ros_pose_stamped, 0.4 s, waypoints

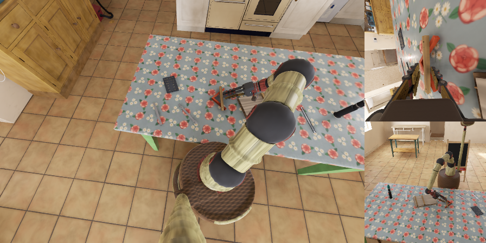R 474 -312 815, 30 77 -57, -20 -53 -82, 33. Base. Camera 33 165 1659, 38 -12 -92, -31 -95 0
pose: {position: {x: 0.4742, y: -0.3117, z: 0.8152}, orientation: {x: -0.871, y: 0.160, z: -0.087, w: 0.457}}
gripper: {position: 0.0333}
base: {forward: 0.0000, left: 0.0000, turn_left: 0.000}

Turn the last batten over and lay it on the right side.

pose: {position: {x: 0.4772, y: -0.3038, z: 0.8337}, orientation: {x: -0.947, y: 0.172, z: -0.050, w: 0.268}}
gripper: {position: 0.0442}
base: {forward: 0.0000, left: 0.0001, turn_left: 0.000}
